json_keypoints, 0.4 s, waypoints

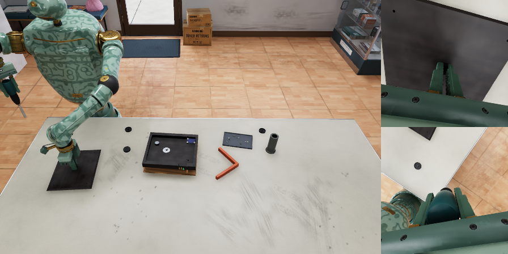R 419 -152 283, 17 18 -97, 73 -68 0, 37. L 632 124 28, 0 0 -100, -100 -7 0, 7. Base. Camera 1413 657 991, -74 -1 -68, -1 100 0
{"right": {"points": [399.3, -174.0, 398.7, 398.4, -132.5, 282.6, 440.4, -171.4, 282.5]}, "left": {"points": [632.7, 124.0, 148.3, 619.0, 123.4, 28.3, 646.0, 125.2, 28.3]}, "base": [0.0, 0.0, 0.000]}

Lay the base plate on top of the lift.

{"right": {"points": [398.6, -174.1, 399.9, 411.5, -145.3, 283.7, 426.2, -158.9, 283.7]}, "left": {"points": [627.0, 149.0, 197.7, 617.0, 147.9, 77.7, 636.8, 150.9, 77.7]}}
